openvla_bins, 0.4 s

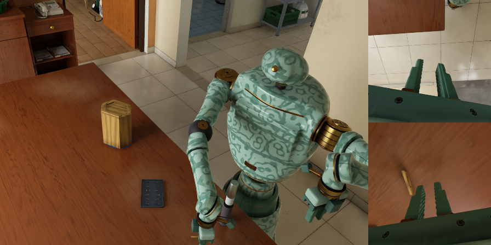R 64 426 1187, -9 78 62, 7 63 -78, 18. L 386 279 981, -9 78 62, 94 -15 32, 24. Base. Camera 1133, 9 -78 -62

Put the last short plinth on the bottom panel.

128 127 130 128 128 128 31 128 128 128 128 128 128 56 128 128 128
